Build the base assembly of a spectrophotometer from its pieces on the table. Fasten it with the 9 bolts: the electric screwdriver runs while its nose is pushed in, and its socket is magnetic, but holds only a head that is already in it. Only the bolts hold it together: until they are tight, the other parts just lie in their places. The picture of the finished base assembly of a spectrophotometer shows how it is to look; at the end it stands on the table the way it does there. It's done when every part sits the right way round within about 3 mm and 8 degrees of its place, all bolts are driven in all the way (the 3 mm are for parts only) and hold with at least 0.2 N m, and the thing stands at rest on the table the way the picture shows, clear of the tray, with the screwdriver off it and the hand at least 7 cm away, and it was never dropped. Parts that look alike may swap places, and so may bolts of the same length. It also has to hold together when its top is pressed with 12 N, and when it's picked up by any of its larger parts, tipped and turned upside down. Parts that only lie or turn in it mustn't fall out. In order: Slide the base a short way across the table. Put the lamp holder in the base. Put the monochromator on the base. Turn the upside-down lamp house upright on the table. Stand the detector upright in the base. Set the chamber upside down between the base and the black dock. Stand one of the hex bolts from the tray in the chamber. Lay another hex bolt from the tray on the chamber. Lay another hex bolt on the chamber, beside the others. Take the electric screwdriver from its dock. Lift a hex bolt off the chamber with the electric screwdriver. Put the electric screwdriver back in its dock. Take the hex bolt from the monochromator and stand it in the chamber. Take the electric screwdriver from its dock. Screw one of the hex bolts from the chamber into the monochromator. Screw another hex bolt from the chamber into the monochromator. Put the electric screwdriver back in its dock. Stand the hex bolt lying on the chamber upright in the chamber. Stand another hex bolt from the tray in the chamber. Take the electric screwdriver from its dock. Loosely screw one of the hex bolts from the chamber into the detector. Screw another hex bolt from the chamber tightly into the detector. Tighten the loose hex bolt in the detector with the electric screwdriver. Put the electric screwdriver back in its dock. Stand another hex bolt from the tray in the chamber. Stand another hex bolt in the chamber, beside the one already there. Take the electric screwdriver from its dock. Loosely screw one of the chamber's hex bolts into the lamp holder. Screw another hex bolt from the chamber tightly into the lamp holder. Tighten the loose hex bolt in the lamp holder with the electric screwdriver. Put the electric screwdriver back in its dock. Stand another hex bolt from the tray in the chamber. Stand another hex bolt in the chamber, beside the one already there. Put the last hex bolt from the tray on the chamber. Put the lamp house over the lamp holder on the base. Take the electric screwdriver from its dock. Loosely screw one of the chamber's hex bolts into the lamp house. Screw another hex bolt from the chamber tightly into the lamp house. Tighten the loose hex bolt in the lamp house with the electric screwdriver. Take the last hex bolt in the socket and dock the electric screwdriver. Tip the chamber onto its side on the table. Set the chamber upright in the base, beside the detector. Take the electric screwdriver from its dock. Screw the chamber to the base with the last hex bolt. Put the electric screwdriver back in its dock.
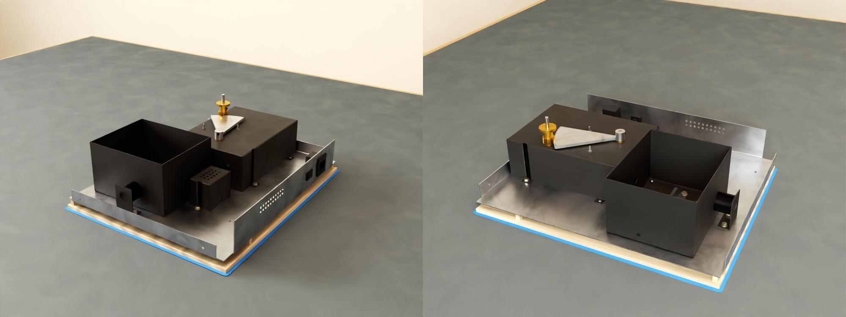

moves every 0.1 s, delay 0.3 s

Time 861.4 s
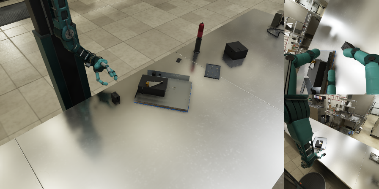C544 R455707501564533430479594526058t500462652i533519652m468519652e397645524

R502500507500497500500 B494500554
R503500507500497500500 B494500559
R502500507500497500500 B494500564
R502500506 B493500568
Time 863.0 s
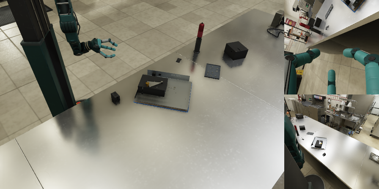C544 R449707580594533512467594497058t500462652i533519652m468519652e397646545

R502500498500501500500 B492499577
R502500497 B492499574
R502499497500501500500 B493499571
R502499497500501500500 B494499568
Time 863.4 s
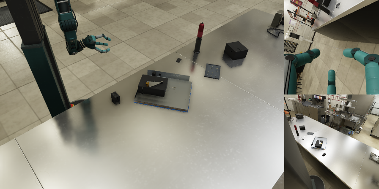C544 R437707596588533534469594490058t500462652i533519652m468519652e393646549

R503500496500502500500 B494499563
R505501496500502500500 B494499558
R505500496500502500500 B495499552
R505500496500503500500 B495499546
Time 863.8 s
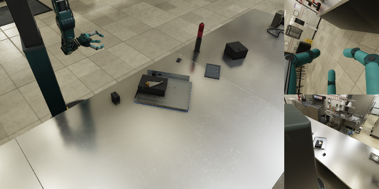C544 R424707605581533549471594484058t500462652i533519652m468519652e390646552

R506500496500503500500 B496499541
R506500496500502500500 B497499534
R506500495500502500500 B498500528
R507500496500503500500 B498500522
